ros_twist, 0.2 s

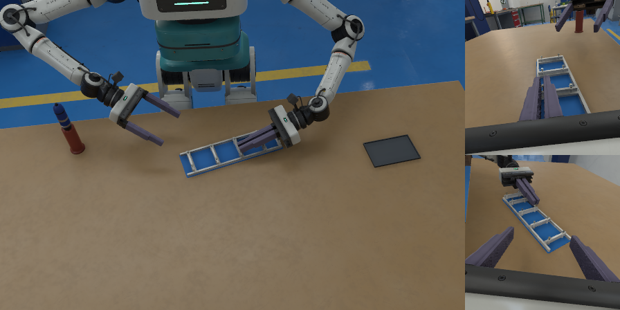R 391 -93 853, 33 84 -42, 93 -36 0, 109. L 438 134 805, 31 -91 -27, -95 -32 0, 6. Base. Camera 1350 150 1920, -62 -3 -78, 1 100 -5

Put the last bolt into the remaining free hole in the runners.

right_twist: {linear: {x: 0.000, y: 0.000, z: 0.000}, angular: {x: 0.00, y: 0.00, z: 0.00}}
right_gripper: {position: 0.109}
left_twist: {linear: {x: -0.001, y: -0.002, z: -0.012}, angular: {x: 0.00, y: 0.00, z: 0.00}}
left_gripper: {position: 0.000}
cmd_vel: {linear: {x: 0.000, y: 0.000}, angular: {z: 0.00}}
